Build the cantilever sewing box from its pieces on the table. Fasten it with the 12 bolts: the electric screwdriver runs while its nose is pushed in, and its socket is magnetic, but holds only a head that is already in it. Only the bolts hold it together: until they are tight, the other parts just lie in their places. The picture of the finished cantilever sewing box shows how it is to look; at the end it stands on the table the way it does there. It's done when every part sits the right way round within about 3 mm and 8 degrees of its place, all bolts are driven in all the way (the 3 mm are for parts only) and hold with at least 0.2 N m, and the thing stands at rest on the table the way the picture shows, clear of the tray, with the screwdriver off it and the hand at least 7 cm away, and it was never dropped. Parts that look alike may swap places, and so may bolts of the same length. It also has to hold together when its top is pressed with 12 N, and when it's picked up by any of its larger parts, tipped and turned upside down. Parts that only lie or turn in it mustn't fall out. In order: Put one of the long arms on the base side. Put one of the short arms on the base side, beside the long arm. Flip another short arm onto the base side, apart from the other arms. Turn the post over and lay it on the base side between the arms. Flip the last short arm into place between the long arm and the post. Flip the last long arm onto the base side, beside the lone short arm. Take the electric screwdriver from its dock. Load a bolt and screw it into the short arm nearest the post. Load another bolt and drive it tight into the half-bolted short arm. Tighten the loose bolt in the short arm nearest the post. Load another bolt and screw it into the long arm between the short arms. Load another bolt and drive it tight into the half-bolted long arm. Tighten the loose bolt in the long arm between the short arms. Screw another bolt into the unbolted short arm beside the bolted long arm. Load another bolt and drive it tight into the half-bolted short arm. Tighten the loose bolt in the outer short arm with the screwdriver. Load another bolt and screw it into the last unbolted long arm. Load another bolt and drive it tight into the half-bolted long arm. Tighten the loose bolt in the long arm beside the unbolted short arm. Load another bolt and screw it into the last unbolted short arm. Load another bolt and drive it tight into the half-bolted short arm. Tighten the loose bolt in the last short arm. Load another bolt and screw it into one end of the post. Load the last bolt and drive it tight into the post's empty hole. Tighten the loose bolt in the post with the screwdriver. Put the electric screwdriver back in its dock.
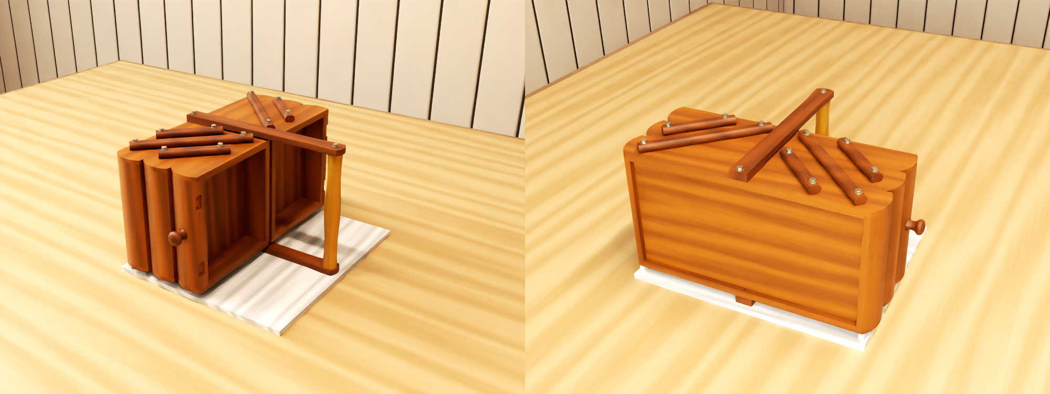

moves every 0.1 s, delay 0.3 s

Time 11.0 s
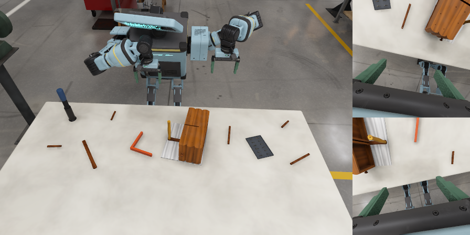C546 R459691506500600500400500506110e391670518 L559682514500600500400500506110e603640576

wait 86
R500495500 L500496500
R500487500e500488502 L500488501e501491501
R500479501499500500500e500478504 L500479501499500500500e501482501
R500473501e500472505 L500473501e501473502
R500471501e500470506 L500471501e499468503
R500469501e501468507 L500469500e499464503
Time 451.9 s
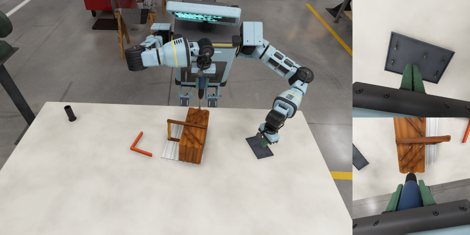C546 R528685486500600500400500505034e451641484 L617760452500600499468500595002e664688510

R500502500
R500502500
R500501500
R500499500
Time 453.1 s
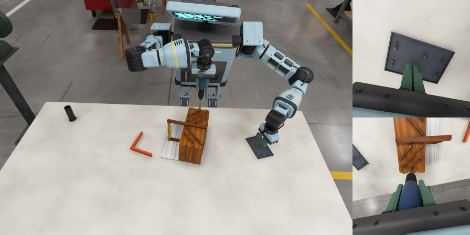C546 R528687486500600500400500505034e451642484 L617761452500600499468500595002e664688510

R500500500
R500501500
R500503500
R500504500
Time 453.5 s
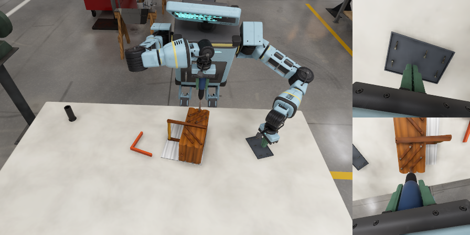C546 R528687486500600500400500505034e451642484 L617760452500600499468500595002e664688510

R500504500
hold
hold
hold
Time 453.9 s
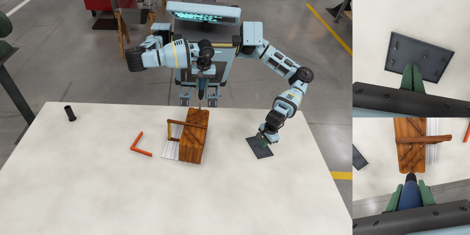C546 R528687486500600500400500505034e451642484 L617760452500600499468500595002e664688510

R500502500
hold
hold
hold
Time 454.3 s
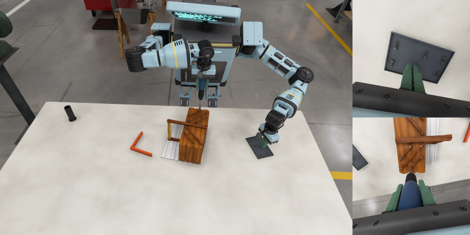C546 R528687486500600500400500505034e452643484 L617761452500600499468500595002e664688510

hold
hold
hold
hold
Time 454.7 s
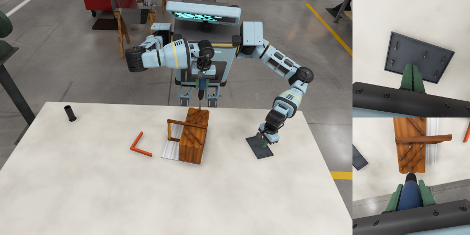C546 R528687486500600500400500505034e452643484 L617761452500600499468500595002e664688510

R500504500
R500505500
hold
hold
hold
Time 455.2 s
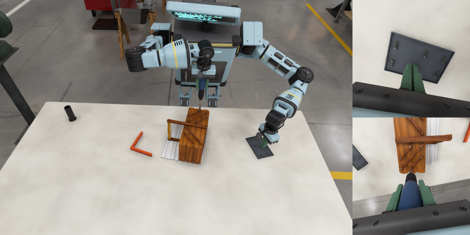C546 R528687486500600500400500505034e452643484 L617760452500600499468500595002e664688510

R500504500
hold
hold
hold
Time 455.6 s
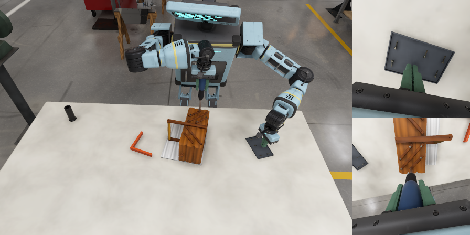C546 R528688486500600500400500505034e451643484 L617760452500600499468500595002e664688510

hold
R500504500
hold
hold
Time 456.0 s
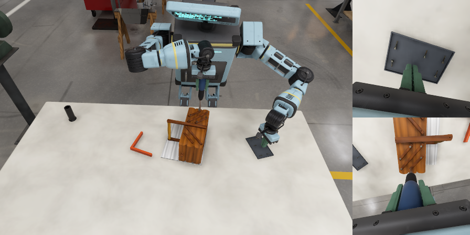C546 R528688486500600500400500505034e452643484 L617760452500600499468500595002e664688510

hold
hold
R500504500
hold
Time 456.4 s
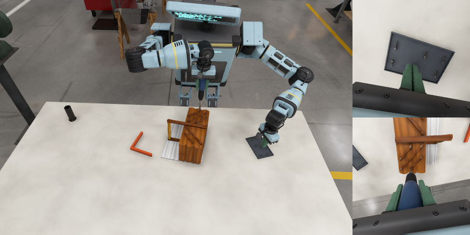C546 R528688486500600500400500505034e452643484 L617760452500600499468500595002e664688510

hold
hold
hold
hold
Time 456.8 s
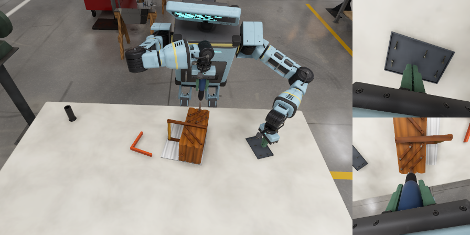C546 R528688486500600500400500505034e452643484 L617760452500600499468500595002e664688510

R500504500
hold
hold
hold
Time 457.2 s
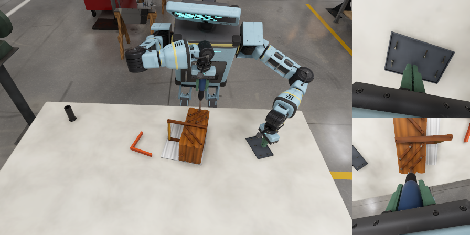C546 R528688486500600500400500505034e451643484 L617760452500600499468500595002e664688510

hold
hold
hold
hold
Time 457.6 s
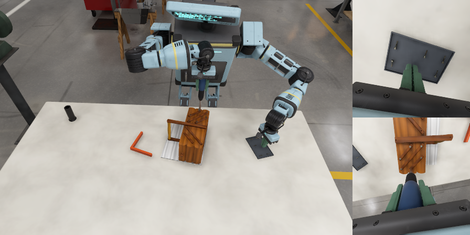C546 R528688486500600500400500505034e452643483 L617760452500600499468500595002e664688510

hold
hold
hold
hold
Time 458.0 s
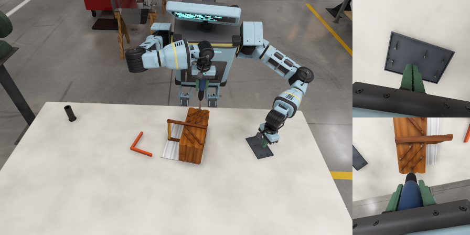C546 R528688486500600500400500505034e452643483 L617760452500600499468500595002e664688510

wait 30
R500502500 L500494501500497501500
R500499500 L499487502500493502500
R500495500 L498483503501485503500
R500493500 L496485504502475506500
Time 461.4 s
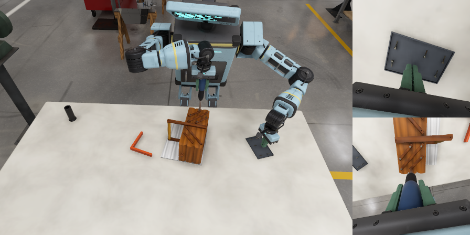C546 R528688486500600500400500505034e452643483 L617760452500600499468500595002e664688510

R503489498 L496488506503470507500
R509487495500500499500 L496490506503468507500
R518493491500500494500 L496491505504468508500
R527503488500500489500 L496491505505468508500
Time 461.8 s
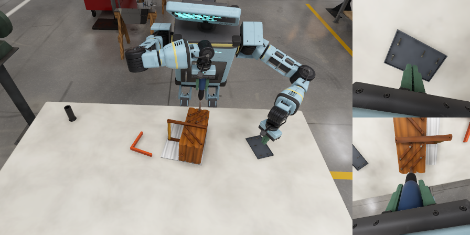C546 R528687486500600500400500505034e452643484 L616754453495600500447497585002e666686512

R531509486499500486500 L496492506506469507500
R530510486499500484500 L496492505507469507500e506494508
R528510487499500482500 L496493505508469508500
R526510487499500482500 L497493505509469507500
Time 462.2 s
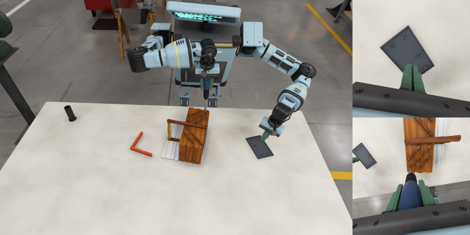C546 R535685482508600500400508505034e455644483 L614750455483599500415485550002e669685516

R526510488499500482500 L497493506510469507500
R526510488499500482500 L496492505510469507500
R525510489499500482500e496525500 L496492506511470507500
R525510489499500482500 L496492506512470507500
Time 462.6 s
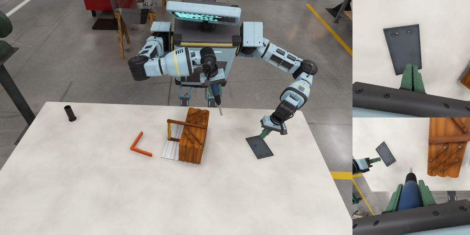C546 R548689477533595499406533505034e454653481 L613747457473596501404472504002e671683520

R526511489499500483500 L496492505513470507500
R527512489499500485500 L496492504514471507500
R524512492499500488500 L496492505515472507500
R519511494500500492500 L496492505515472507500e504492507
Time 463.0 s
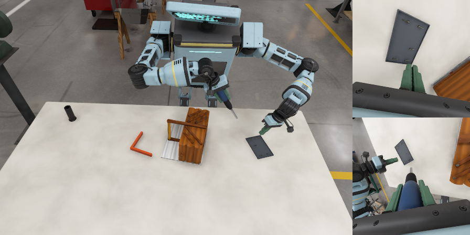C546 R559694471556583497417556504034e453665481 L611743460462592502416466457002e674682523

R514509497500500495500 L495491506516472507500
R511508498 L495490506517472507500
R506507499 L494490507518473507500
R503502500 L492488506518474507500
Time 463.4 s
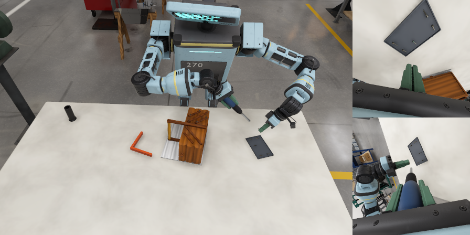C546 R569699467569572497428569504034e456675481 L609740462452587503447473420002e675680526

L492488505514481505500
L492489504507491502500
L494492502
L497497501500500500500
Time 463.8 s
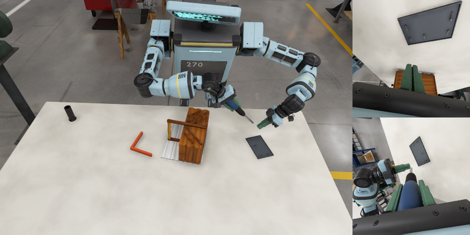C546 R572702467571571496429571504034e458677481 L607735464442581503486494401002e677677529

hold
hold
hold
hold
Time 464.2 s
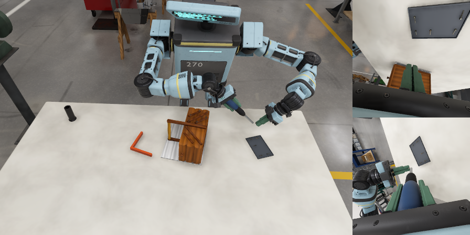C546 R572702467571571496429571504034e458677481 L604732465440580503494500400002e677677529

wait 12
L498500500
L496501500
L494502499
L494502500
L495499500
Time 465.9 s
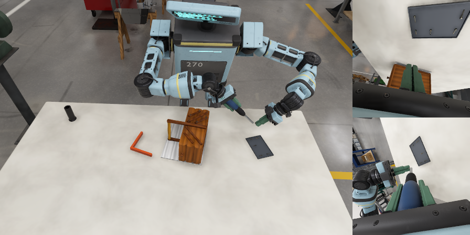C546 R572702467571571496429571504034e458677481 L604732465440580503494500400002e677677529

L497498500
L497498501
L497498501
L497497500
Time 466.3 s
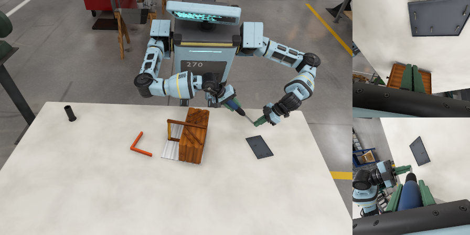C546 R572702467571571496429571504034e458677481 L601732465440580503494500400002e676678528

L497496500
L496495500
L495495500
R501501500 L494495500
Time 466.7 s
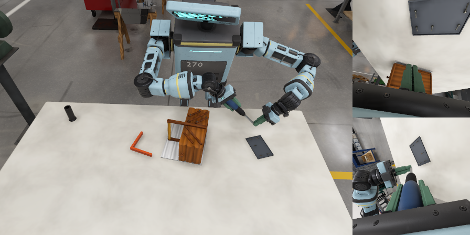C546 R572702467571571496429571504034e458677481 L601731465440580503494500400002e676678528

L494494500
hold
hold
L499500500
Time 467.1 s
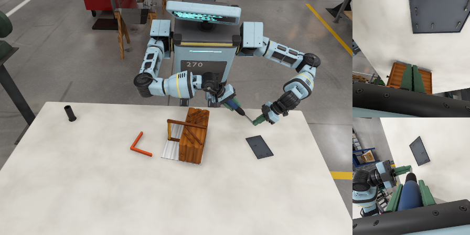C546 R572701467571571497429571504034e458677481 L599730465441580503494500400002e676678527

L502502500
L502502500
hold
hold
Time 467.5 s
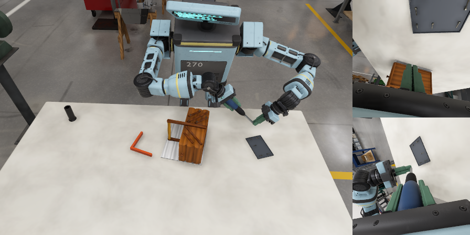C546 R572701467571571497429571504034e458677481 L600730465440580503494500400002e676678527

hold
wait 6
L500501500500500500514
L500501500500499500509
hold
